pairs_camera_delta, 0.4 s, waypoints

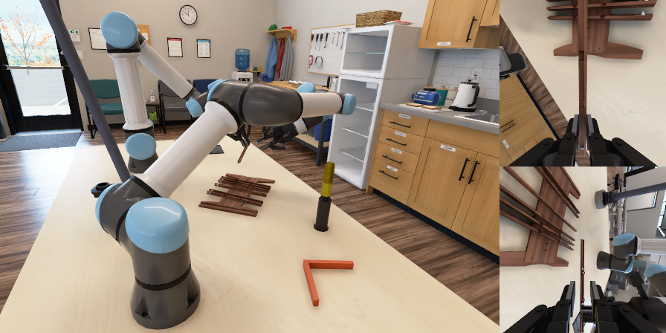R 60 -99 1204, -88 46 14, -48 -81 -34, 22. L -22 -117 1303, 43 83 36, -88 30 36, 10. Camera 521, 3 -93 -37

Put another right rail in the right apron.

R: position x=-9 y=+4 z=+3 rotation rx=+0.3 ry=+0.1 rz=+0.3 | L: position x=+5 y=+9 z=-40 rotation rx=-6.8 ry=-10.8 rz=-7.7 grip=-10
